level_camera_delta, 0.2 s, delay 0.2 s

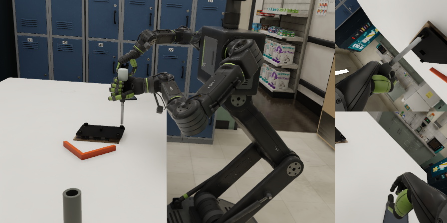R -181 364 1601, 0 100 0, -98 0 -21, 0, tips 17 36 106, 19 58 108, 6 43 74, -10 40 66, -21 39 60. L -196 336 1171, -74 5 -67, 66 -16 -73, 0, tips 35 -64 103, 20 -37 68, 6 -36 69, -9 -31 65, -21 -29 64. Base. Camera 507, 2 31 95, 100 -7 0

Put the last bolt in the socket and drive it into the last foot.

R500500500500500500499t500500500i500500500m500500500r500500500l500500500 L500502500501500499500t499499500i501493490m500491488r499489485l499488484 B500500500
